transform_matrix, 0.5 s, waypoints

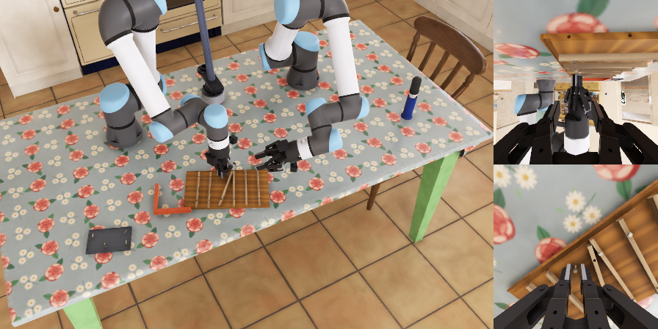R 452 -152 802, 1 1 -100, 87 49 1, 12. L 512 -17 853, -39 -84 -37, 90 -43 1, 48. Camera 1603 -565 2151, -62 28 -73, 42 91 -1
right matrix: -0.492 0.870 0.010 0.452 0.870 0.492 0.009 -0.152 0.003 0.014 -1.000 0.802; gripper: 0.012
left matrix: 0.164 0.905 -0.393 0.512 0.337 -0.426 -0.840 -0.017 -0.927 0.006 -0.374 0.853; gripper: 0.048

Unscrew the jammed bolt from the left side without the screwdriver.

right matrix: 0.538 0.843 0.013 0.452 0.843 -0.538 -0.001 -0.152 0.006 0.011 -1.000 0.802
left matrix: 0.164 0.904 -0.394 0.512 0.336 -0.426 -0.840 -0.017 -0.928 0.006 -0.374 0.853
